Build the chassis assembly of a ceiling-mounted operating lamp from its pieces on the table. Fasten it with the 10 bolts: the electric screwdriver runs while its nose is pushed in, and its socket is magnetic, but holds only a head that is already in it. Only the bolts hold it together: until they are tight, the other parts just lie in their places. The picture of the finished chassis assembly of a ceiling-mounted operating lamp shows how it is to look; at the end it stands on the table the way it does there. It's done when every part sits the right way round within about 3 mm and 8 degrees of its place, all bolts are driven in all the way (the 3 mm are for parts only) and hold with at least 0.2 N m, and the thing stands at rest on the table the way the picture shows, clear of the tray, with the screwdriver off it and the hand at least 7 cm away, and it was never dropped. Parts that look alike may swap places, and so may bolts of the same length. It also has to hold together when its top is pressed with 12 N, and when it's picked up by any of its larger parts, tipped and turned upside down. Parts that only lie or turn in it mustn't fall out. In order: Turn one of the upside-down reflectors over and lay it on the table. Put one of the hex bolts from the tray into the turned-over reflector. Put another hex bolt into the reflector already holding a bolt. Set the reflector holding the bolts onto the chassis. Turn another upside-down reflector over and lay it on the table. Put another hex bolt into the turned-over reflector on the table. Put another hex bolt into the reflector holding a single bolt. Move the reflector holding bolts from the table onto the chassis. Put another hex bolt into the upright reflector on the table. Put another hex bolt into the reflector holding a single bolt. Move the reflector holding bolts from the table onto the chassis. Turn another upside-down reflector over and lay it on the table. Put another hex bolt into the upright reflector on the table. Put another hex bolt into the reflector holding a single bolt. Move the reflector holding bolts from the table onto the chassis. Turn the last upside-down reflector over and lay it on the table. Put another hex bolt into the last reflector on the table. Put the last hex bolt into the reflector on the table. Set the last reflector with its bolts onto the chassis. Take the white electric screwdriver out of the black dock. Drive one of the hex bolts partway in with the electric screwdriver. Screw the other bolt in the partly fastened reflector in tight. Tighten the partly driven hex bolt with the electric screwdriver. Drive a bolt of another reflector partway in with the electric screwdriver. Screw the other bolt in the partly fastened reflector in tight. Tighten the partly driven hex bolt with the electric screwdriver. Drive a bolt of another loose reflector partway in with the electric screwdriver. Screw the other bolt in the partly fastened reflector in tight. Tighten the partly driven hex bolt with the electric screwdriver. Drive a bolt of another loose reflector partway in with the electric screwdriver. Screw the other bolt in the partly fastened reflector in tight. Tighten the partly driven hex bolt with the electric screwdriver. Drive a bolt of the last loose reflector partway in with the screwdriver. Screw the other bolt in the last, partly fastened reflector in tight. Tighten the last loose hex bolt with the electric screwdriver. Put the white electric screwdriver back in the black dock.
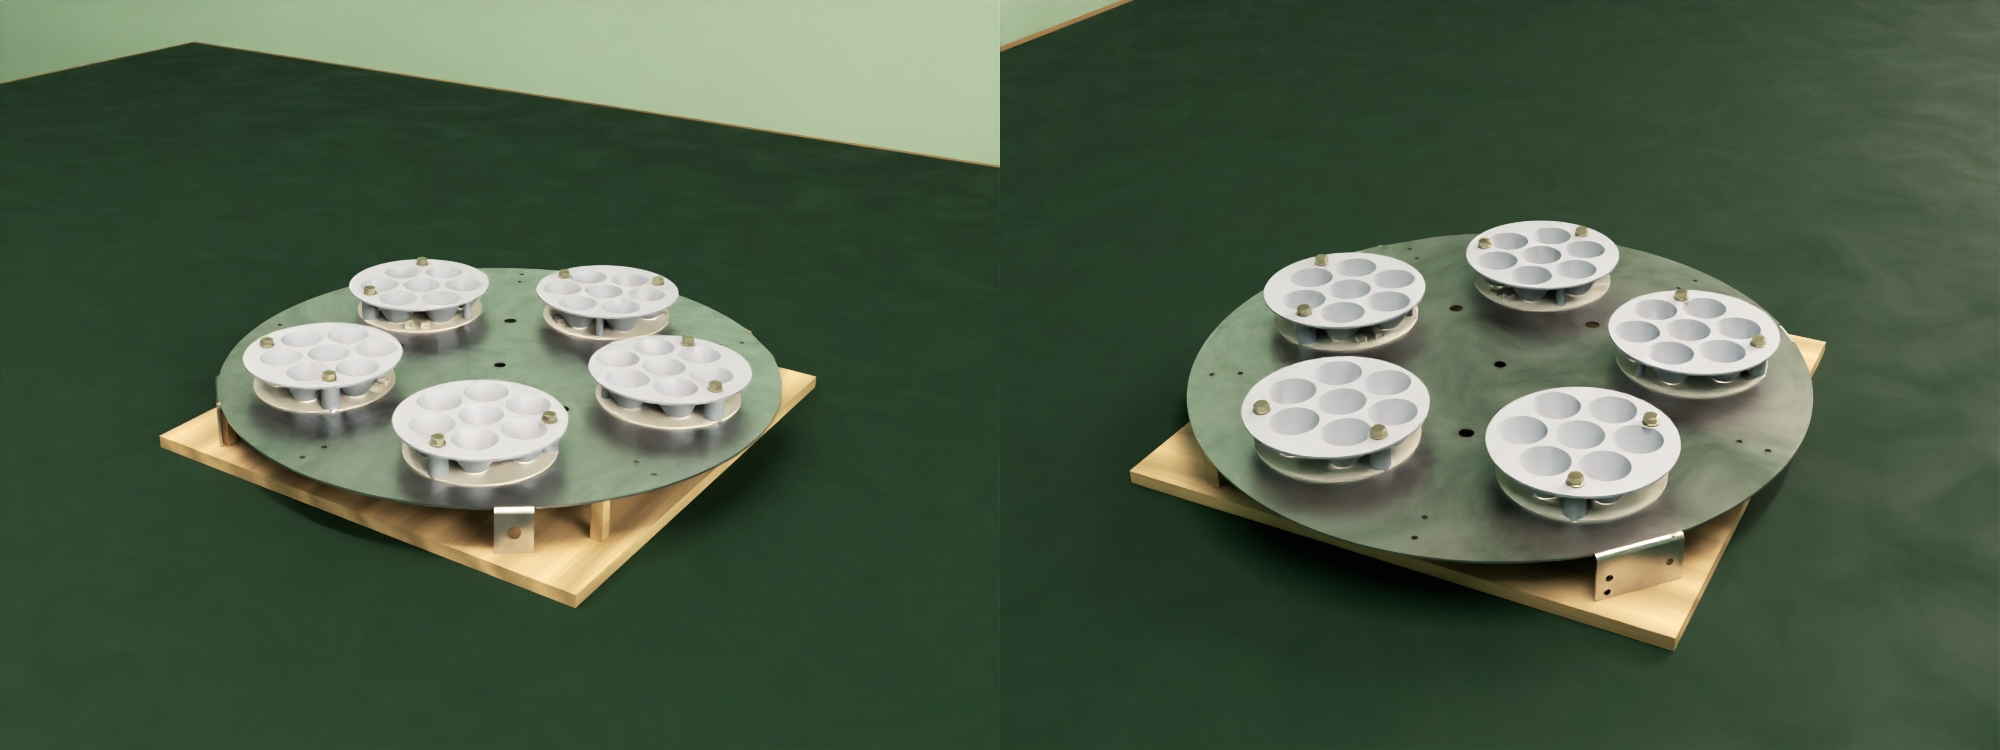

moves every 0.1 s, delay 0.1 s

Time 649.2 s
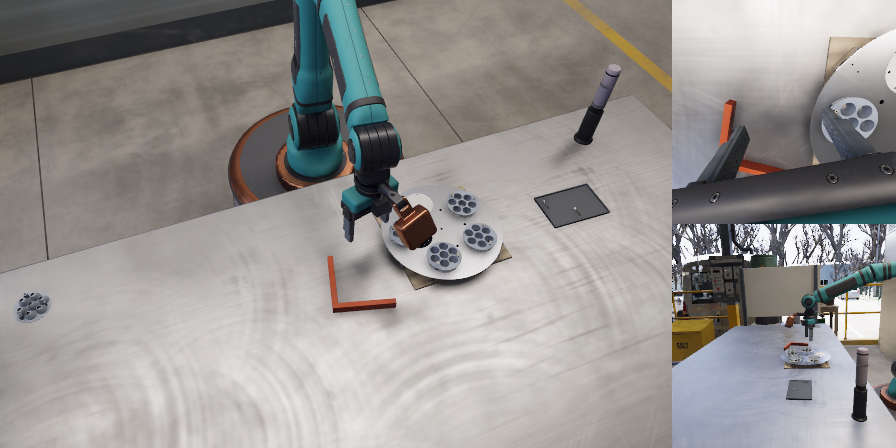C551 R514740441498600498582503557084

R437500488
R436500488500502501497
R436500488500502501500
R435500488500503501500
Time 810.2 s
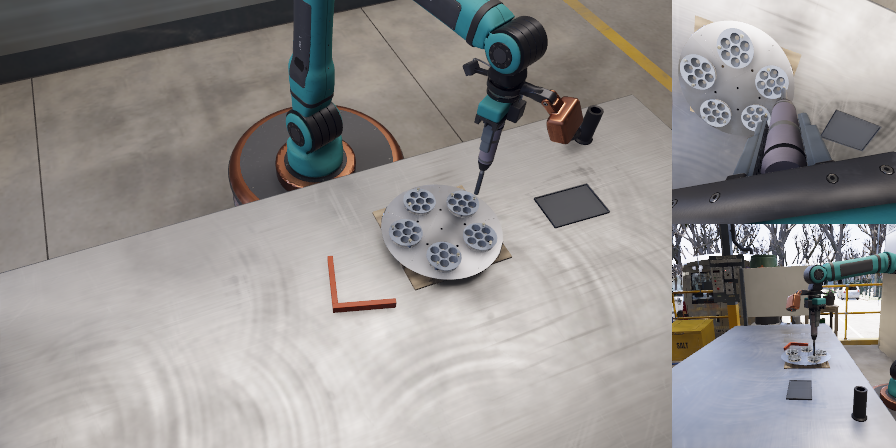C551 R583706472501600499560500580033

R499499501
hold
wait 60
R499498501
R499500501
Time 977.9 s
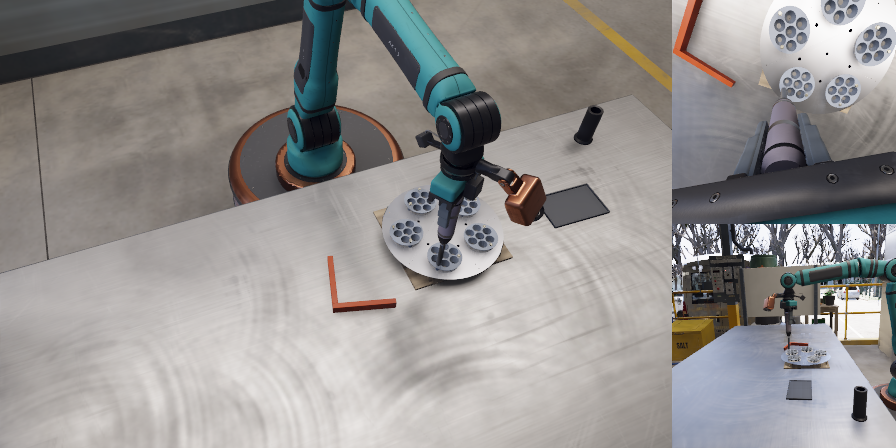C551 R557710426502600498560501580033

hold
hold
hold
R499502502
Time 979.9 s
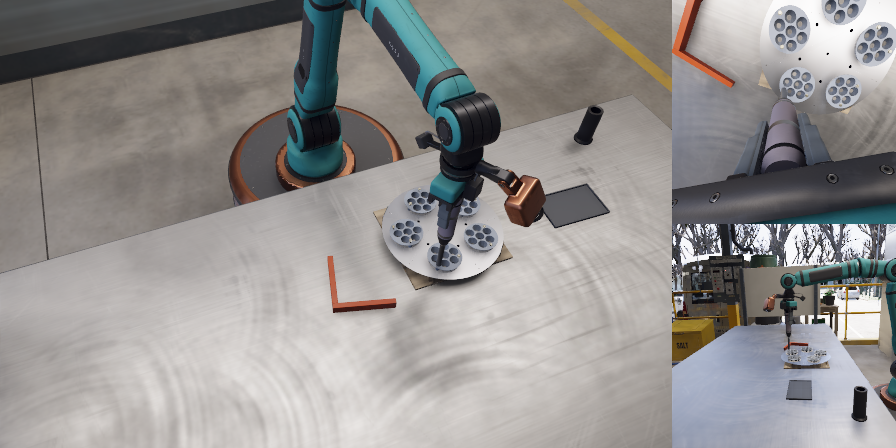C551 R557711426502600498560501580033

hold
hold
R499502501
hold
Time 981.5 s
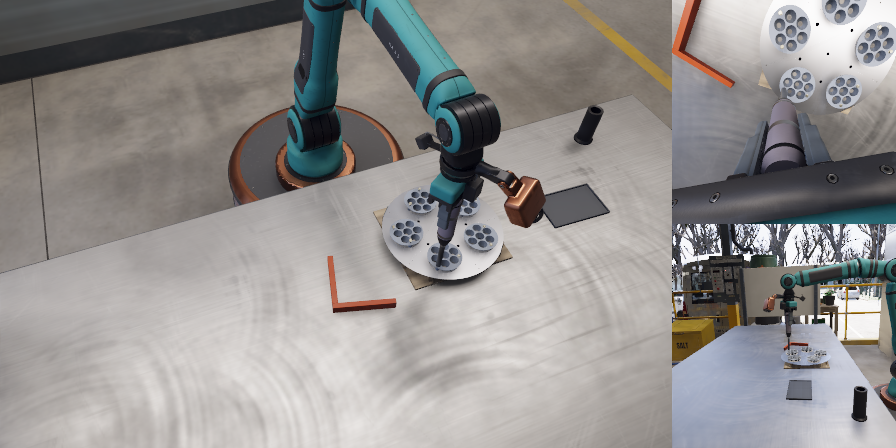C551 R557711426502600498560501580033

hold
hold
hold
hold
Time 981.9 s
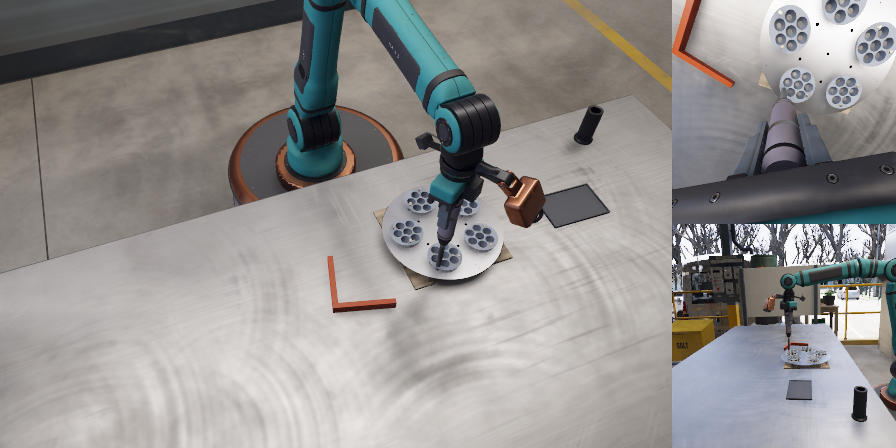C551 R557711426502600498560501580033

hold
hold
hold
hold
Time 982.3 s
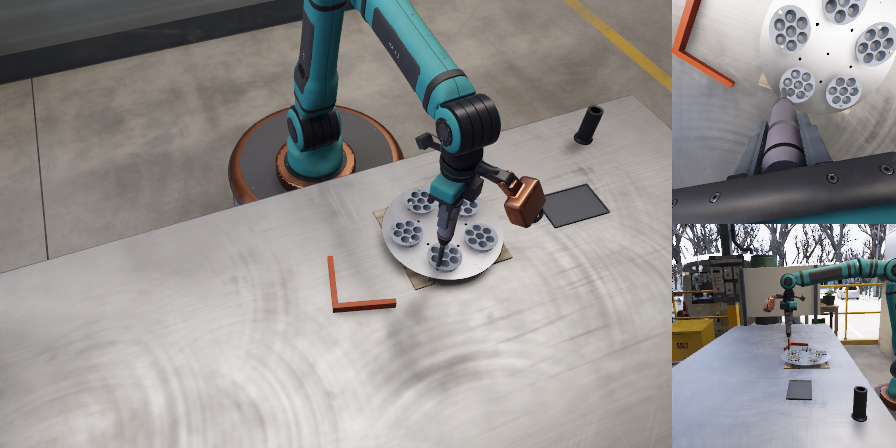C551 R557711426502600498560501580033

hold
hold
hold
hold
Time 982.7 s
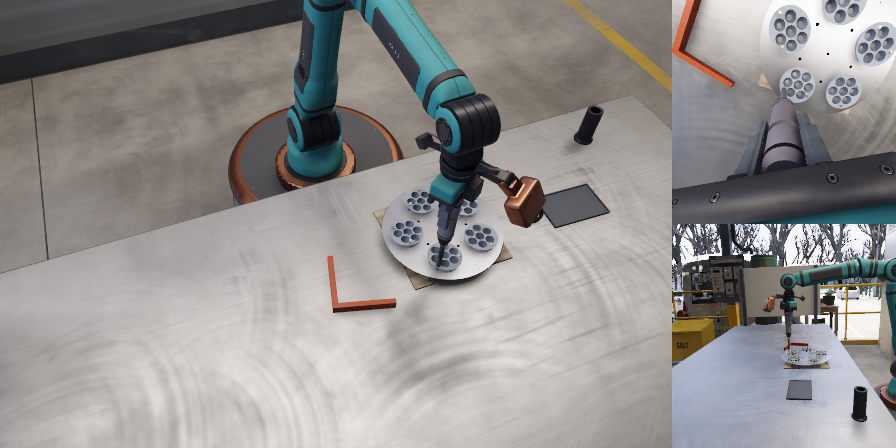C551 R557711426502600498560501580033

hold
hold
hold
hold
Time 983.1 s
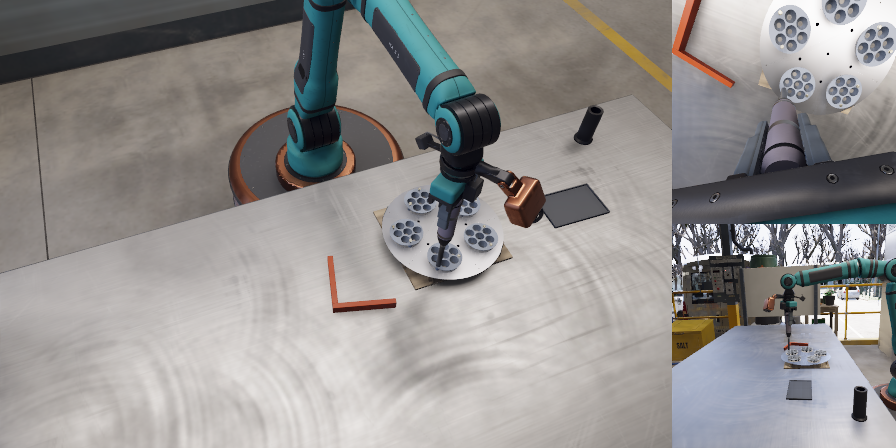C551 R557711426502600498560501580033

hold
hold
hold
hold
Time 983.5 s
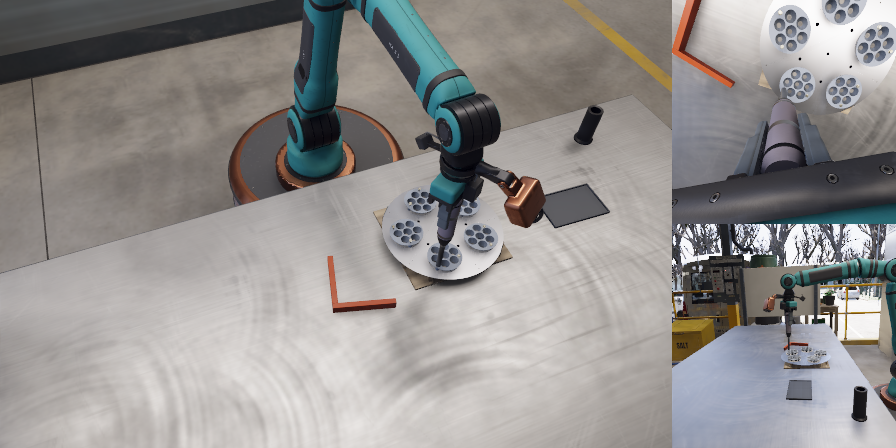C551 R557711426502600498560501580033

R500502502500500501500
R503500503499500503500
R506499504497500505500
R509499506496500508500
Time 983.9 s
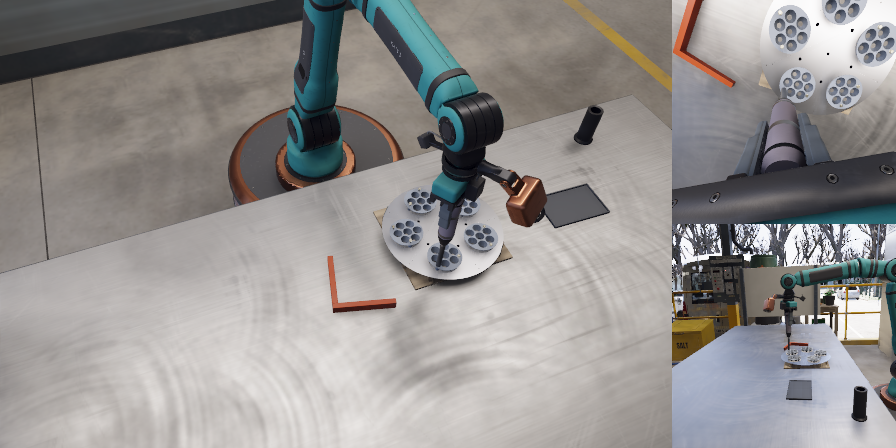C551 R559711427498600496560504580033

R511500507495500509500
R512501508495500509500
R512501507495500509500
R512501507495500509500
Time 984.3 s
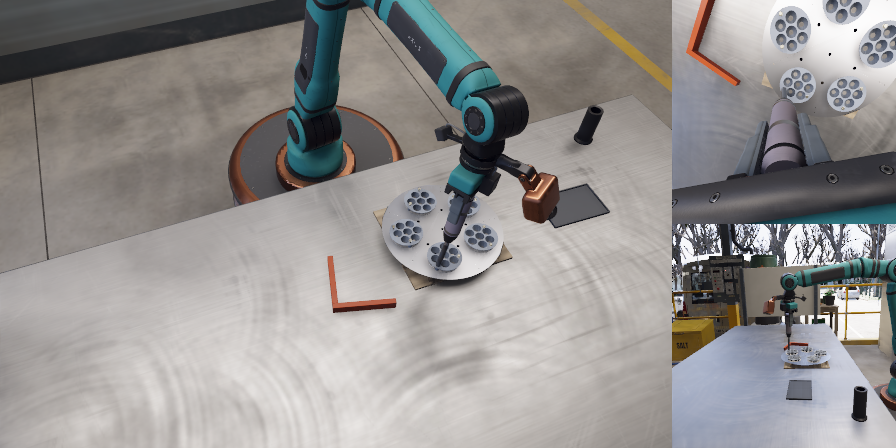C551 R563711429486599490559516579033

R512502507495500509500
R512502507495500509500
R512502507495500509500
R511502507496500508500
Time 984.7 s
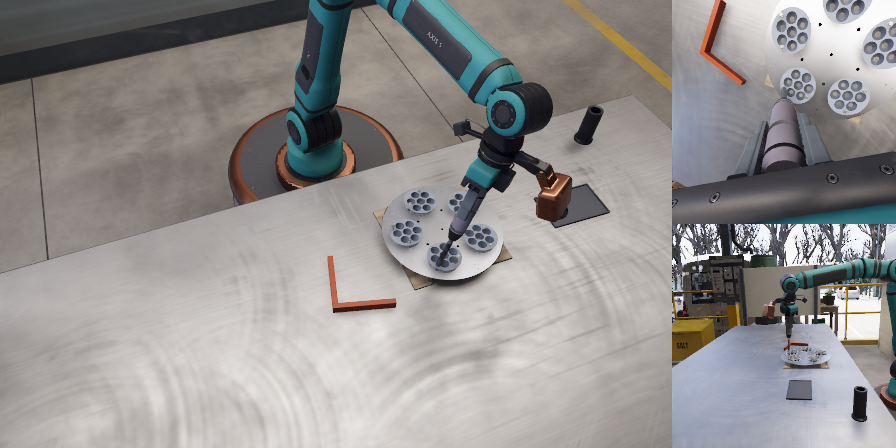C551 R568712431474595484556529578033

R510502506496500507500
R510501506497500506500
R509500506497500505500
R507497505
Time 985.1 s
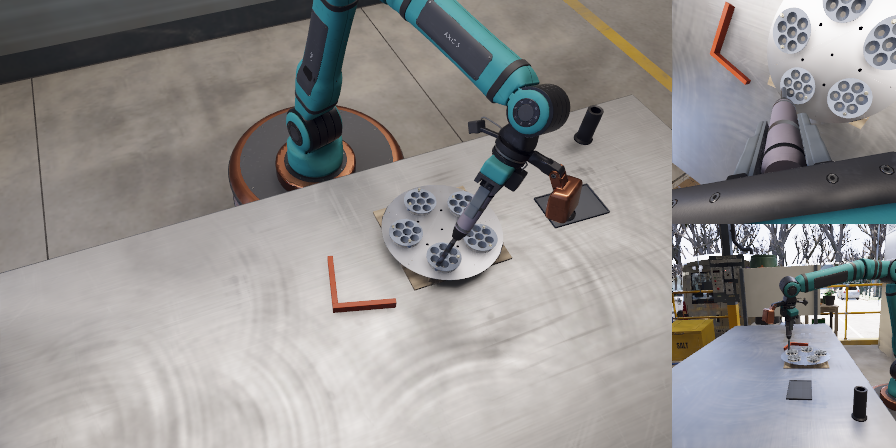C551 R571713433465591480553537576032

R504493504
R501489502500500499500
R500487502501500498500
R498486501502500495500
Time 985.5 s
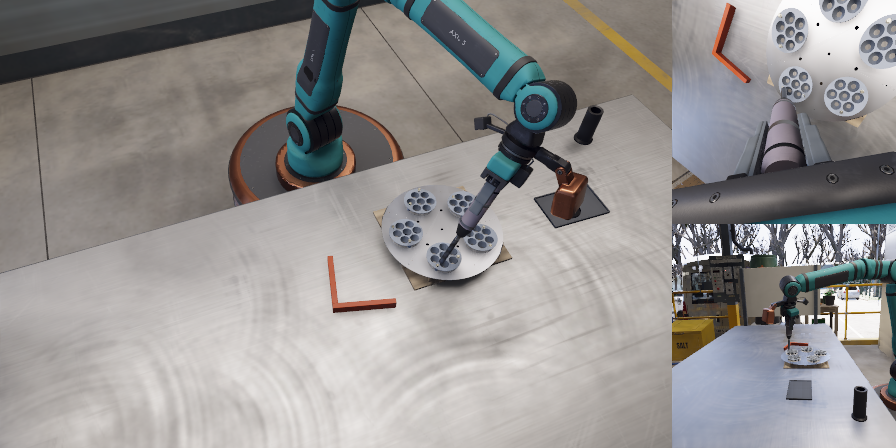C551 R573711434465592479553537576033

R497485500503500493500
R495482499505501489500
R495480498507501486500
R494482498508501484500
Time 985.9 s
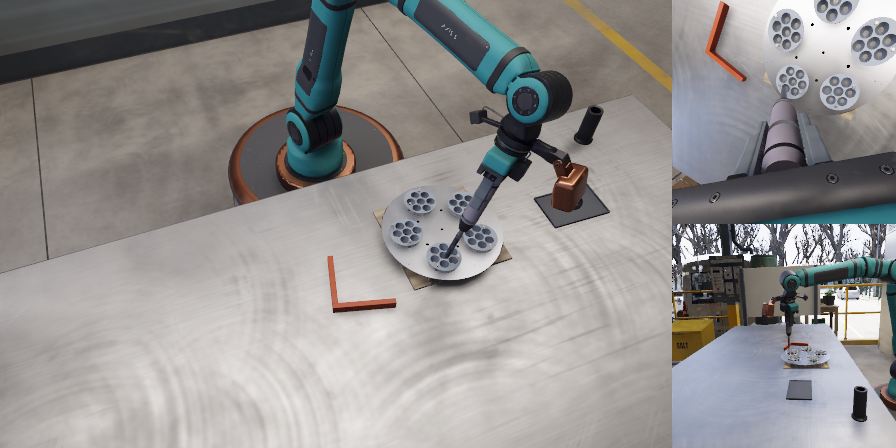C551 R572706433477596485557526578032

R493487497508500483500
R493491497507500485500
R494496498507499487500
R496501499505499490500
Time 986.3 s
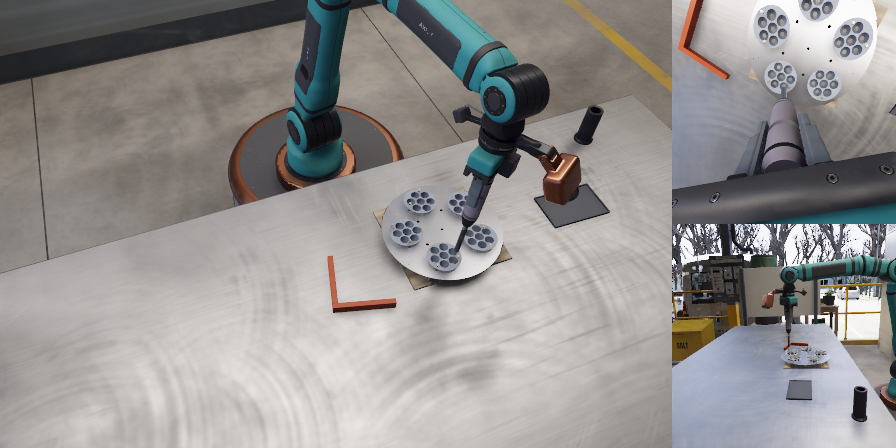C551 R570703432496600495560507580033

R496506500503500493500
R498506501502500496500
R498504501
hold
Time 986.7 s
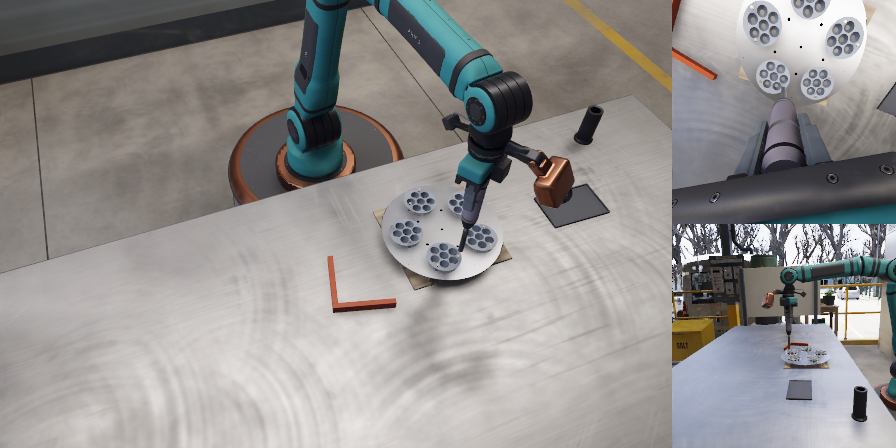C551 R569705432502600498560500580033

R499499501
R499498501
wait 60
R499498501
R498500500
R497502500
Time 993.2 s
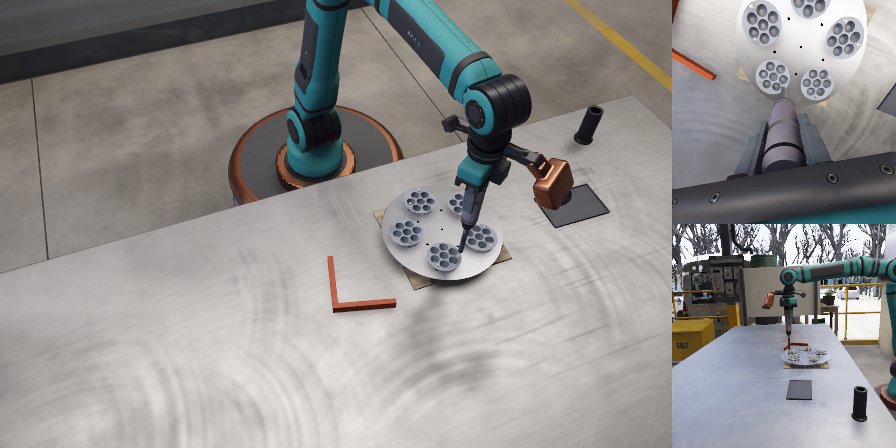C551 R569706431502600498560500580033

R497503500
R497502500
R498501501
R499501501
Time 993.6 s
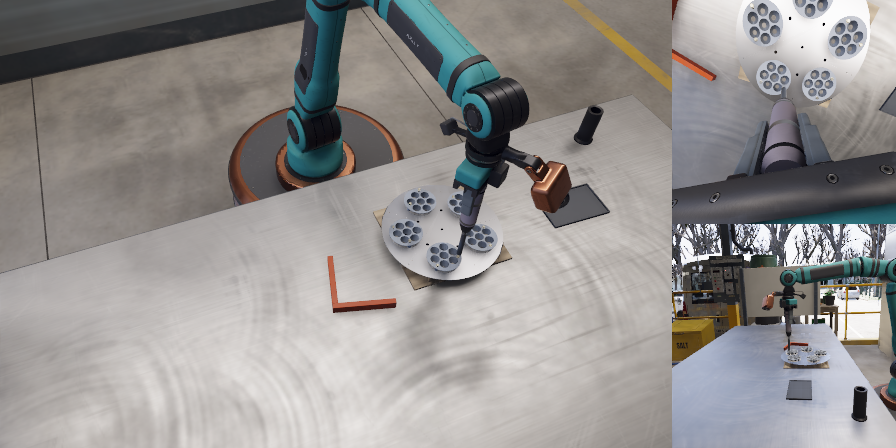C551 R568707431502600498560500580033

R499501501
R499501501
R499500501
R499500501
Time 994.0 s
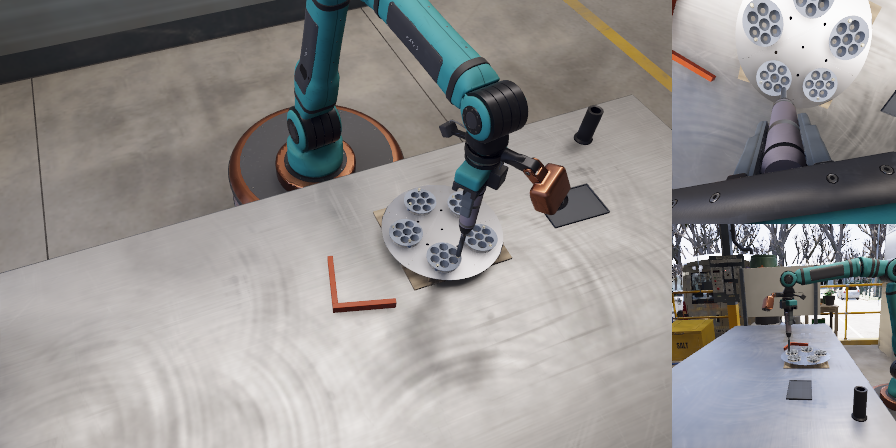C551 R568709431502600499560500580033

R499500501
R499500501
R499501501
hold
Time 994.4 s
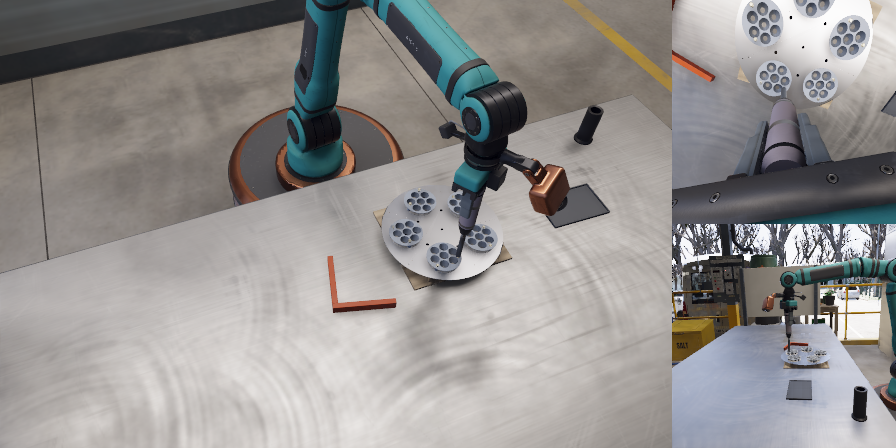C551 R568709431502600498560500580033

hold
R499501501
hold
R499502501
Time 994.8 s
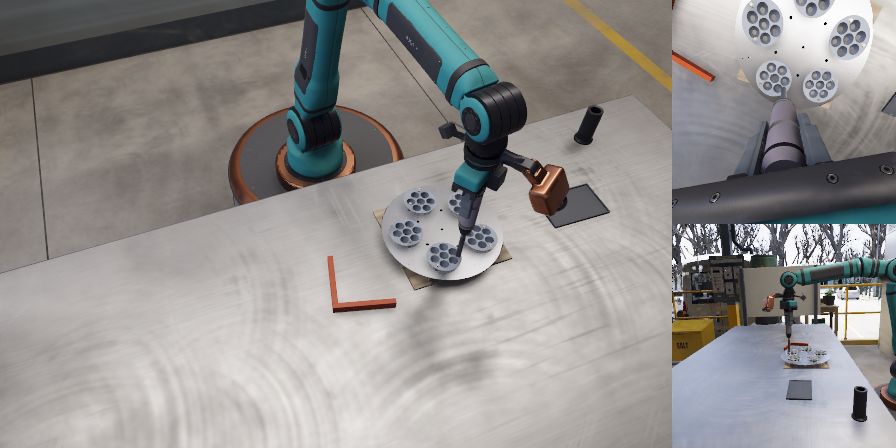C551 R568709431502600498560500580033

hold
R499502501
R499502501
R499502501
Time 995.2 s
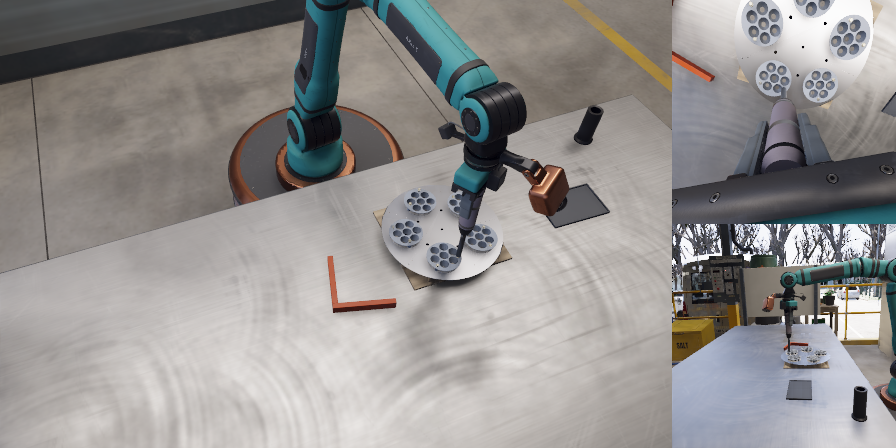C551 R568710431502600498560500580033

R499501501
R499502501
hold
hold
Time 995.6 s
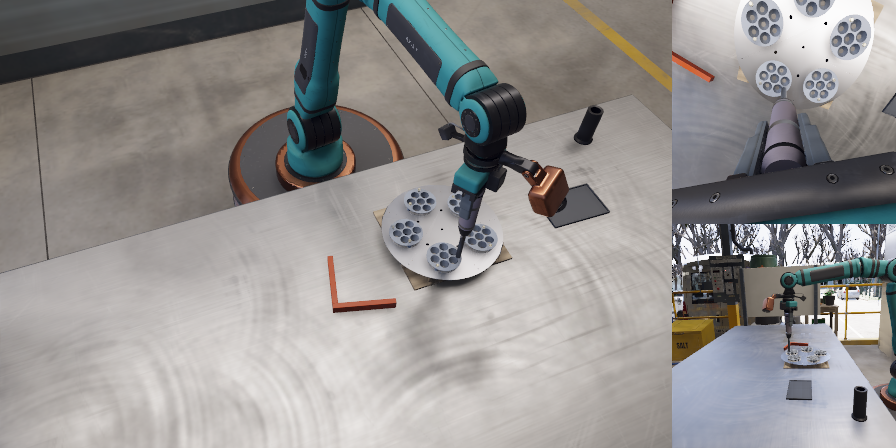C551 R568710431502600498560500580033

hold
hold
hold
R499502501
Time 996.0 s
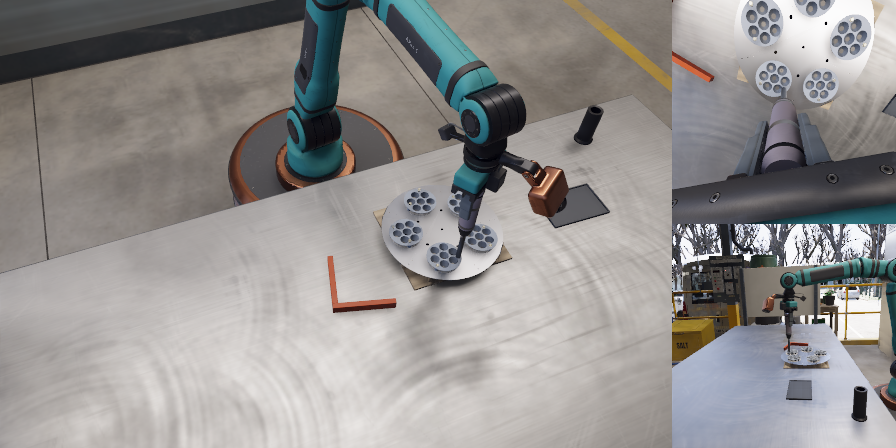C551 R568710431502600498560500580033

hold
hold
hold
hold
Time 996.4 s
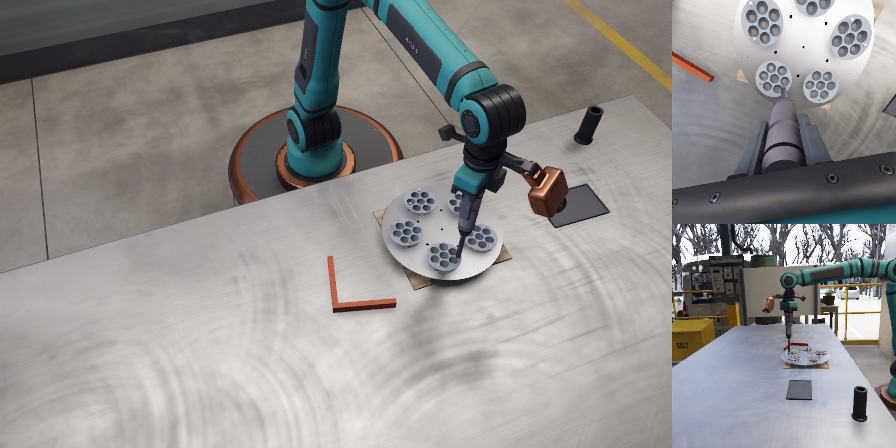C551 R568710431502600498560500580033

hold
R499502501
hold
hold
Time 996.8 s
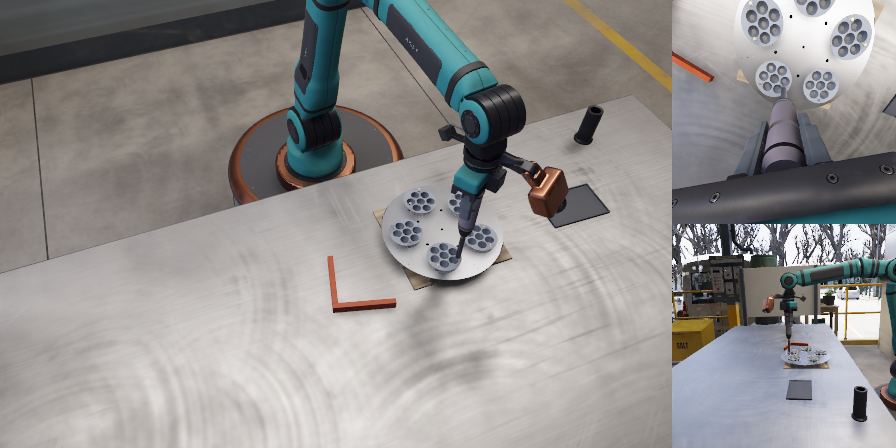C551 R568711431502600498560500580033

hold
hold
hold
hold
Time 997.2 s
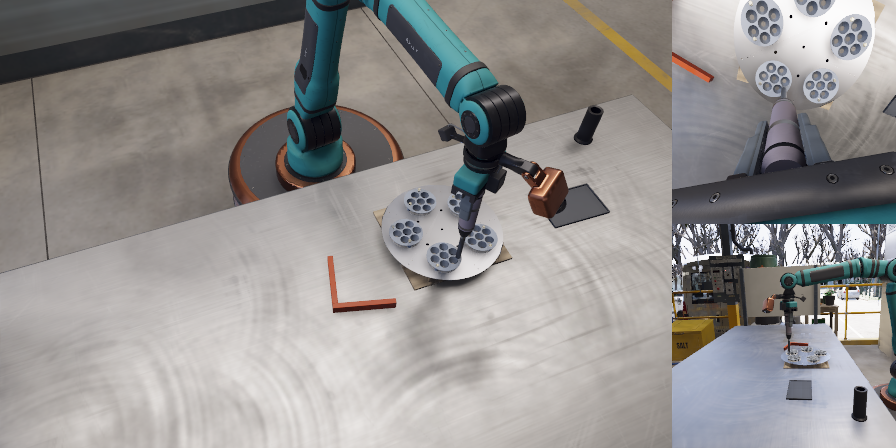C551 R568711431502600498560500580032

hold
R499502501
hold
hold
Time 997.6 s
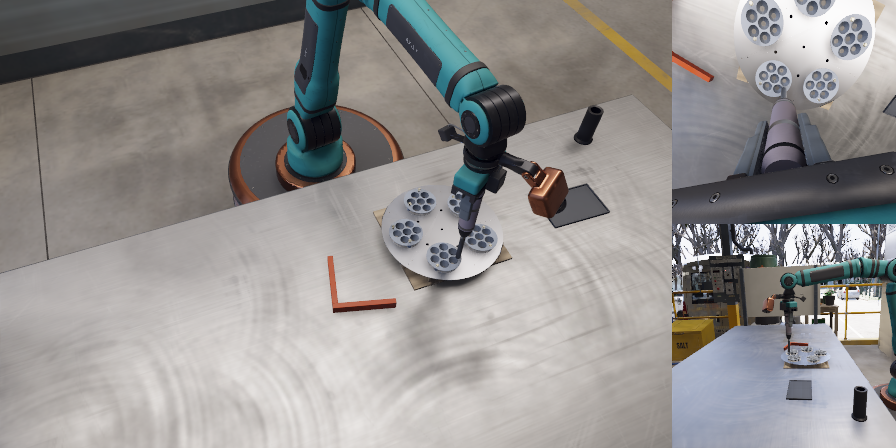C551 R568711431502600498560500580033

hold
hold
hold
hold
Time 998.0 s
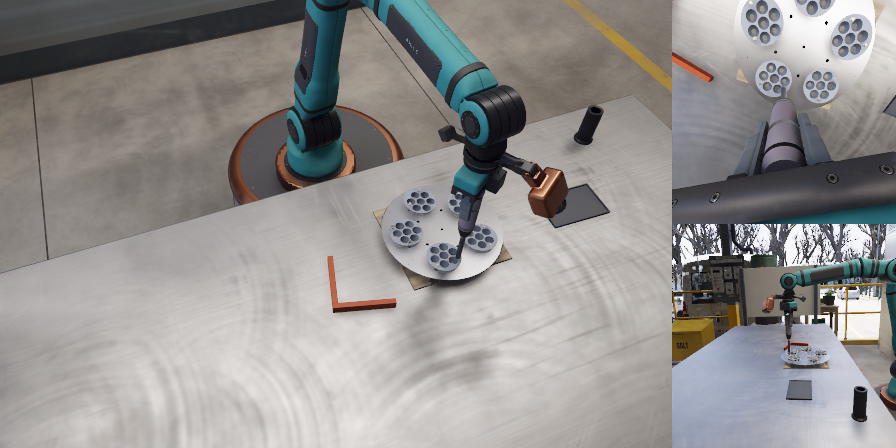C551 R568711431502600498560500580033

hold
hold
hold
hold
hold
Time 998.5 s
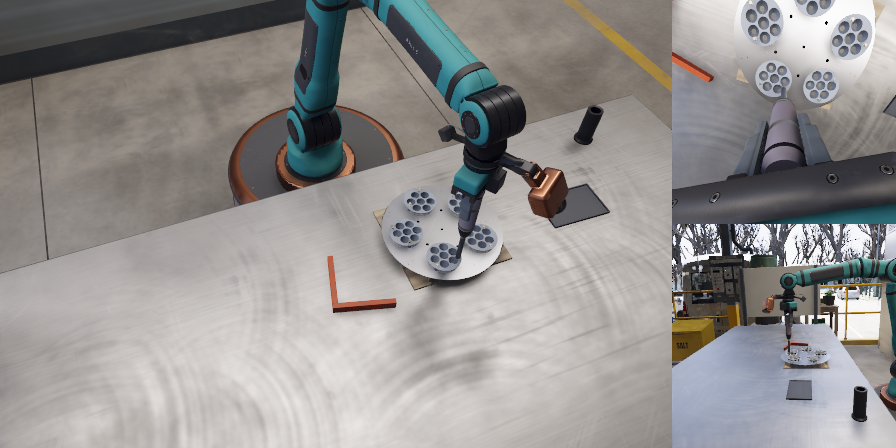C551 R568711431502600498560500580033

hold
hold
hold
hold
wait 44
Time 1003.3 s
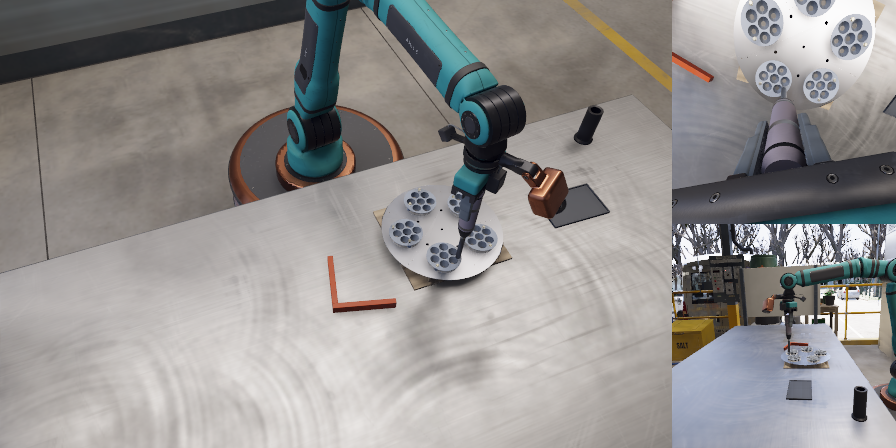C551 R568711431502600498560500580033

hold
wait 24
R497501502499500499500
R494499503498500496500
R490499505497500493500
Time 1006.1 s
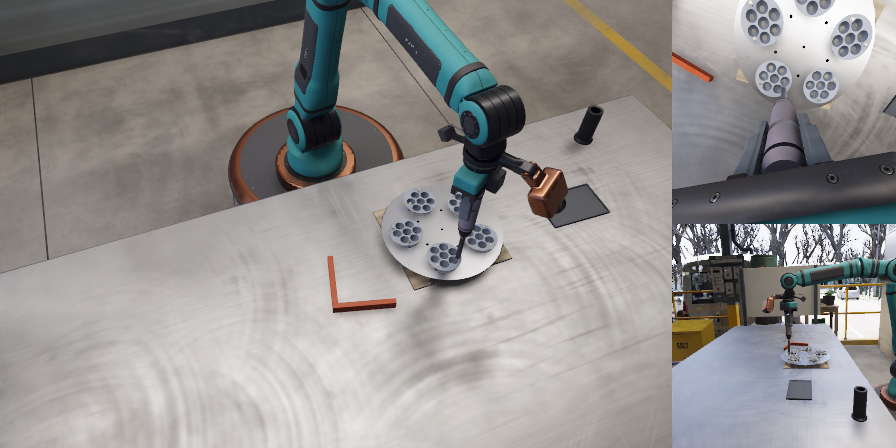C551 R568711431504600498560500580033

R488500506496500491500
R486500507495500491500
R486501507496500490500
R485501507496500490500
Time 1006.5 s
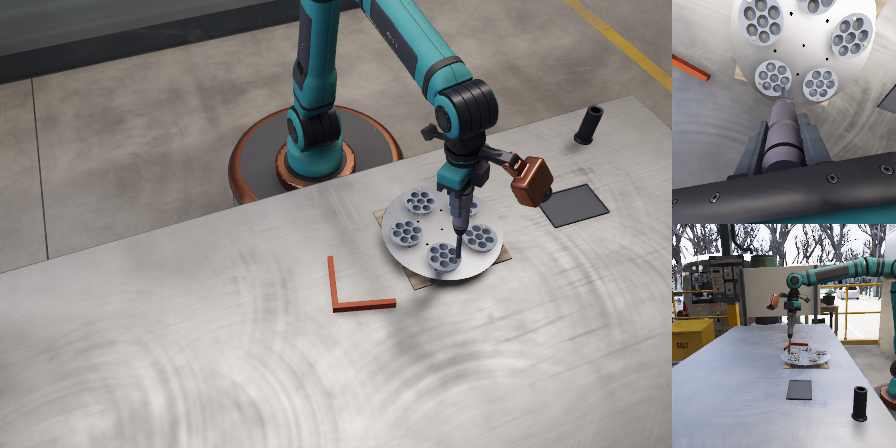C551 R563711433516598492559497580033

R485502506496500491500
R485502507496500491500
R485503507496500491500
R486502507496500492500
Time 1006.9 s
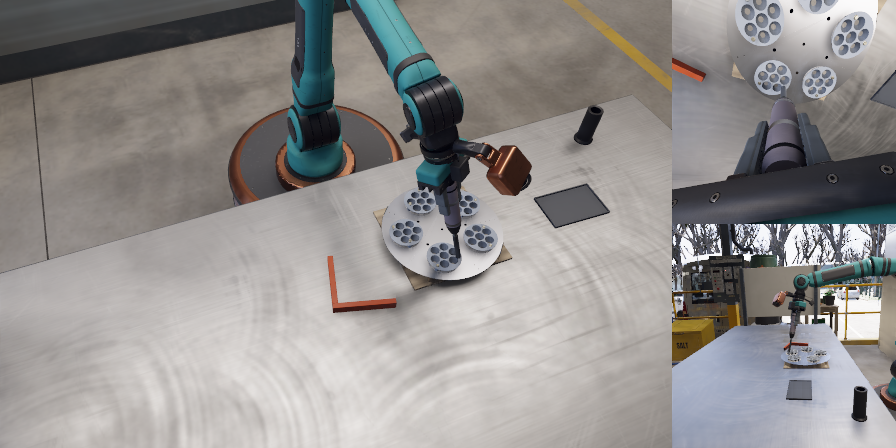C551 R559712435530595487559493581033

R487502506497500493500
R488501506498501495500
R488500505498500495500
R489498505498500496500
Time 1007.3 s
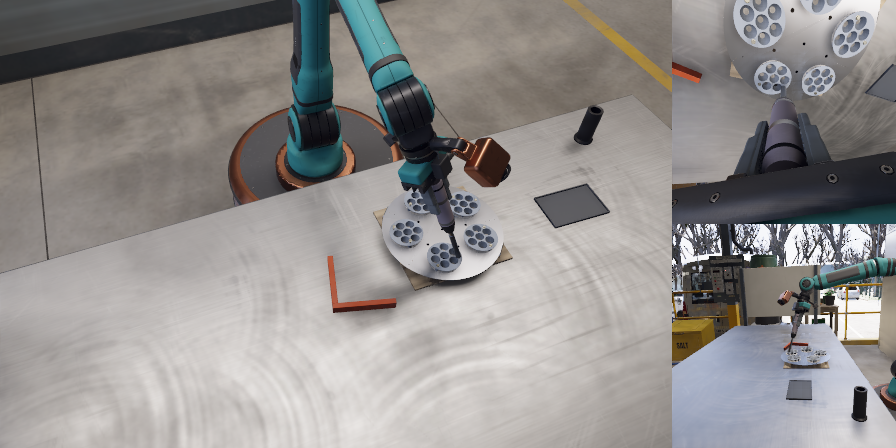C551 R555713436539590483558490581033

R491495505
R495491503500500500500
R497489502
R497487502501500503500
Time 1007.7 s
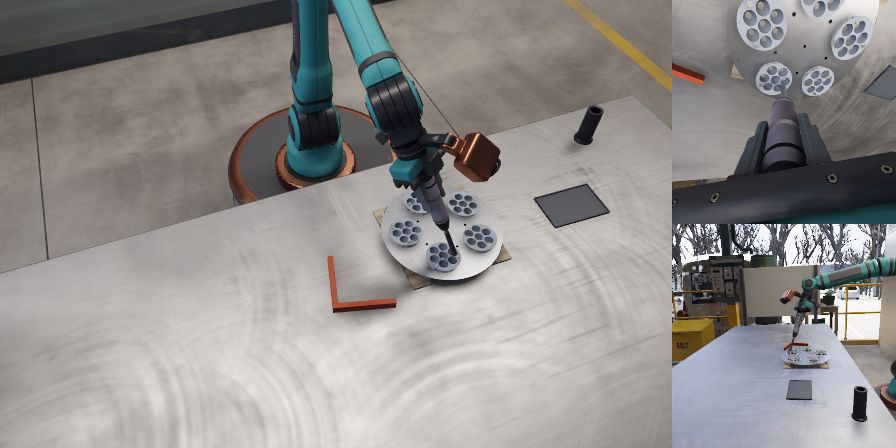C551 R552711437540590482558490581033

R495486503503500506500
R492484504504501509500
R489481504505501512500
R487482505506501515500
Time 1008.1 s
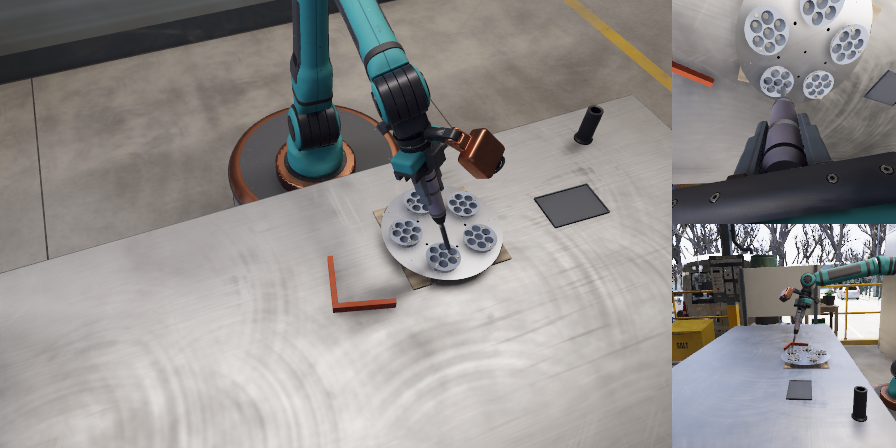C551 R550707438531594486559492580033

R486484506507500517500
R487489506507500517500
R487492506506500515500
R490497505505500512500
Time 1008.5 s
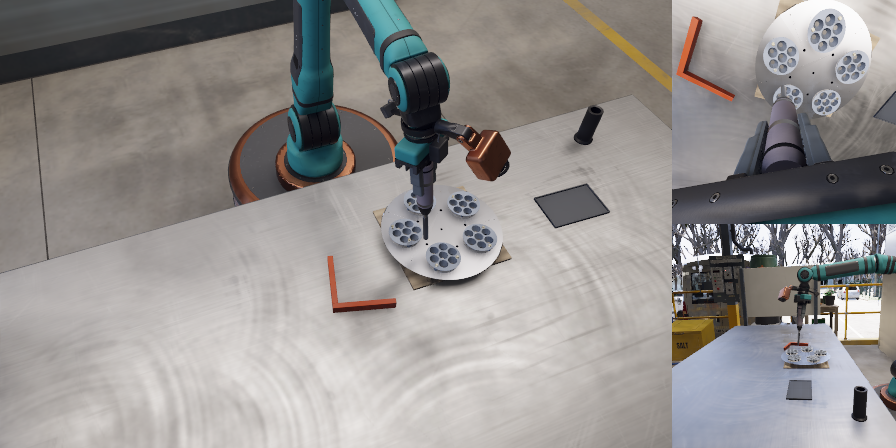C551 R545703440511599494560498580033

R492503504504499509500
R495506503502499506500
R497506502
R498503502
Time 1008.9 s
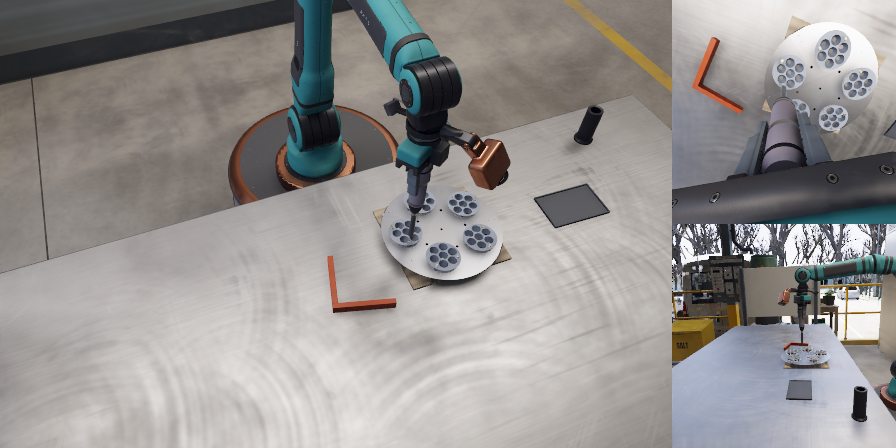C551 R544705441502600498560501580033

hold
R499499501
hold
hold
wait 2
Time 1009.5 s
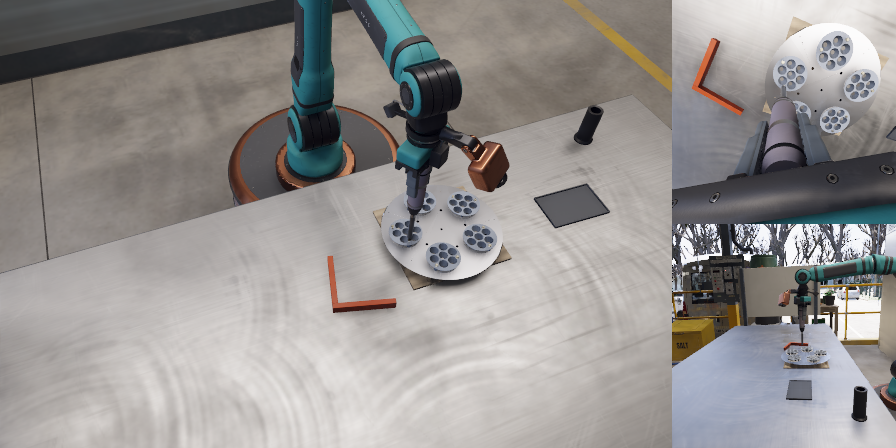C551 R543706441502600498560501580033

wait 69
R499498501
R499500501
R500502501
R500503501
R500502502
R499501502
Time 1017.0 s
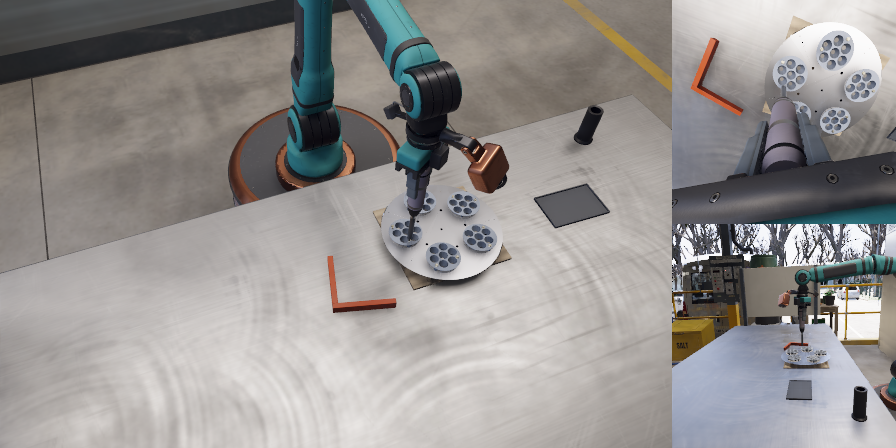C551 R544707441502600498560501580033

R499500502
R499501501
hold
R500500501
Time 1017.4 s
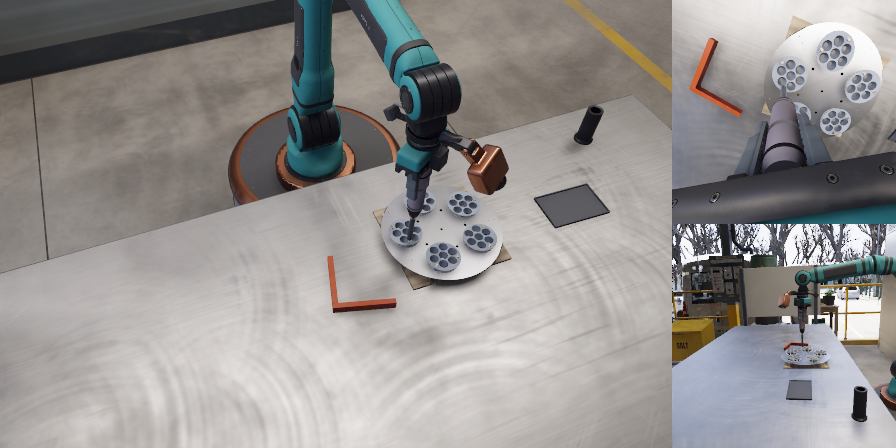C551 R544708441502600497560501580033

hold
hold
R499500501501500500500
hold
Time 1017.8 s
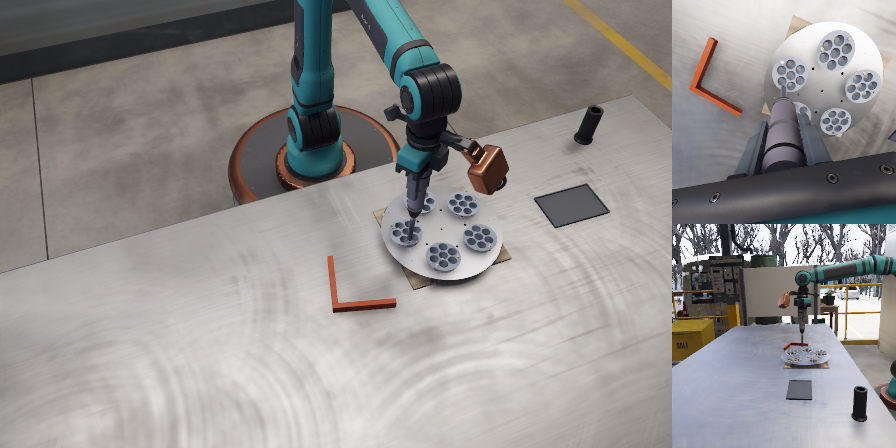C551 R544708441502600497560501580033

hold
hold
hold
hold
hold
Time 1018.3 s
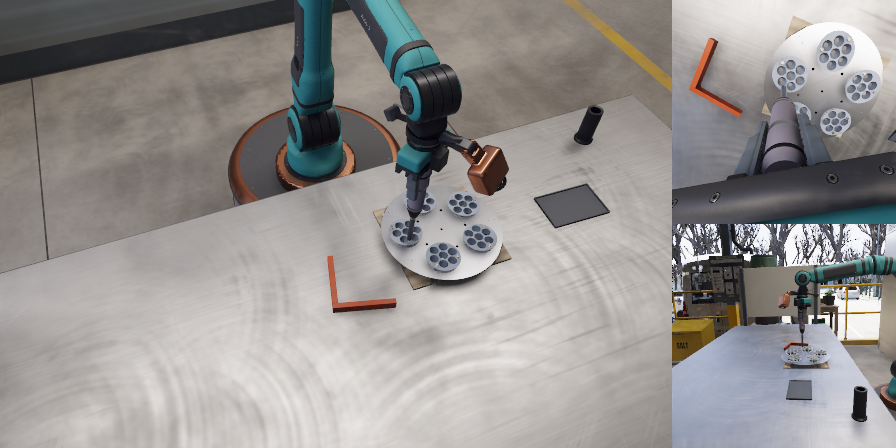C551 R544708441502600498560501580033

hold
hold
hold
hold
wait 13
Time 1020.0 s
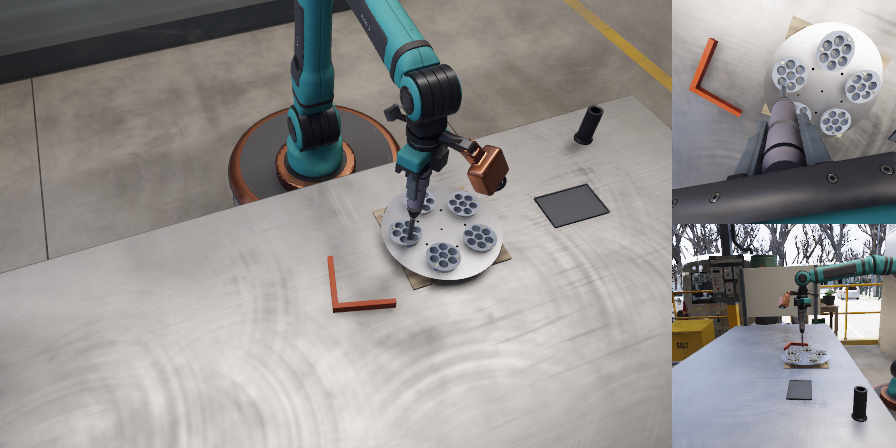C551 R544708441502600498560501580033

hold
hold
hold
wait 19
R500500501
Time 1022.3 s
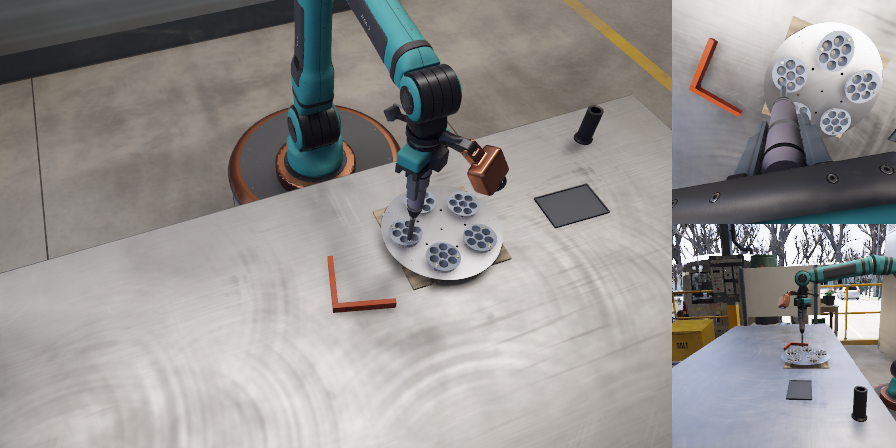C551 R544708441502600498560501580033

hold
R501500500
R500501500
R500502501
